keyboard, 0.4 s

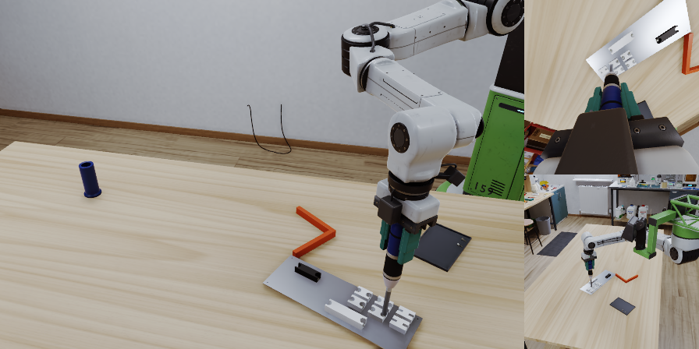R 234 532 607, 0 100 -1, -50 0 86, 33. Base. Camera 721, 0 53 85, 100 0 0

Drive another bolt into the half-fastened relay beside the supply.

> a1 f6 x18
